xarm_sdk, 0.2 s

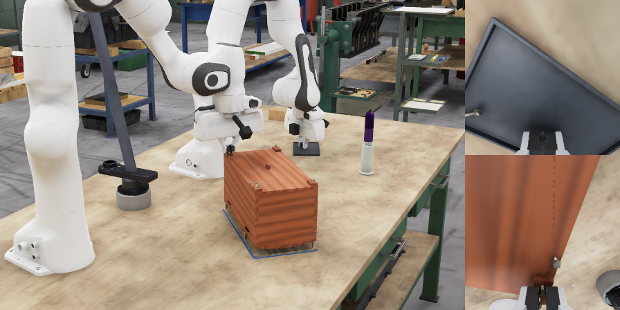R 276 79 194, 0 0 -100, -54 -84 0, 6. L 233 710 21, 0 -1 -100, 86 -52 0, 2. Camera 1131 -1455 757, -46 83 -32, 88 48 -1
right.set_servo_cartesian([275.8, 78.7, 194.3, 179.8, -0.2, -32.8])
right.set_gripper_position(65)
left.set_servo_cartesian([232.8, 710.2, 20.9, 179.9, 0.3, 58.9])
left.set_gripper_position(25)

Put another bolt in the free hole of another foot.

right.set_servo_cartesian([275.9, 78.5, 193.4, 179.7, -0.2, -32.8])
right.set_gripper_position(213)
left.set_gripper_position(184)
